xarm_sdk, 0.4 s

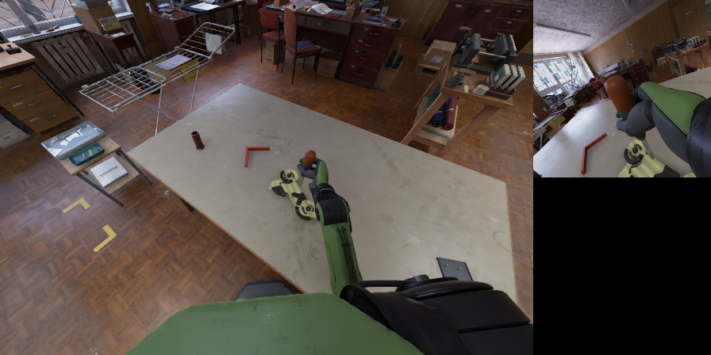R 524 -163 986, 72 54 -45, 66 -74 17, 2, tips 15 46 122, 24 63 124, 7 62 123, -10 44 58. Base. Head -5 54. Camera 124 -6 1481, 59 -5 -81, -9 -100 0
arm.set_servo_cartesian([524.3, -162.8, 986.4, 159.6, -61.6, 59.7])
arm.set_gripper_position(16)
arm.move_thumb(15.1, 45.6, 122.1)
arm.move_index(23.5, 62.9, 123.6)
arm.move_middle(6.6, 61.9, 123.4)
arm.move_ring(-10.2, 44.4, 57.8)
base.move(0.0, 0.0, 0.0)
head.move(-4.9, 53.9)

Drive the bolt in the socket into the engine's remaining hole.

arm.set_servo_cartesian([530.8, -155.9, 971.2, 165.1, -60.2, 55.0])
arm.set_gripper_position(0)
arm.move_thumb(14.3, 65.7, 112.1)
arm.move_index(22.7, 57.3, 122.3)
arm.move_middle(5.7, 52.0, 118.4)
arm.move_ring(-10.3, 44.1, 57.6)
